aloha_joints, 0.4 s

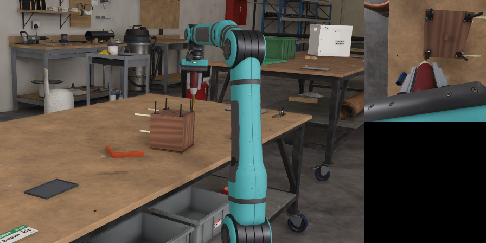R joints 43 6 86 0 88 20, 540 -452 264, 0 0 -100, 90 44 0, 35. Base. Camera -501 1337 555, 51 -83 -21, -85 -53 3
[0.756, 0.103, 1.507, 0.000, 1.531, 0.357, 0.32, 0.000, 0.000, 0.000]

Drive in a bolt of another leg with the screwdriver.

[0.756, 0.103, 1.505, 0.001, 1.532, 0.356, 0.00, 0.000, 0.000, 0.000]
